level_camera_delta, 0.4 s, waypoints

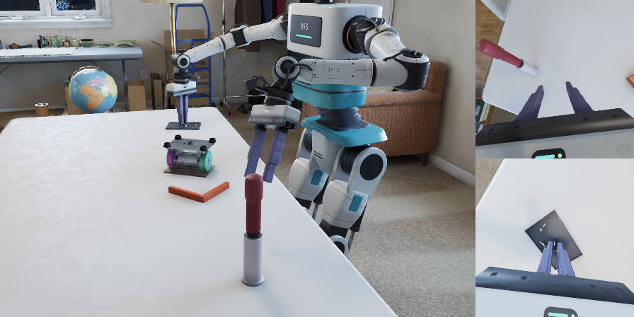R -242 542 1970, 0 100 0, -68 0 -73, 12. L 49 409 1001, -26 88 -40, -57 19 80, 58. Base. Camera 572, 0 34 94, 100 0 0

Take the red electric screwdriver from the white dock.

R500500500 L519501375503456529502 B500500500
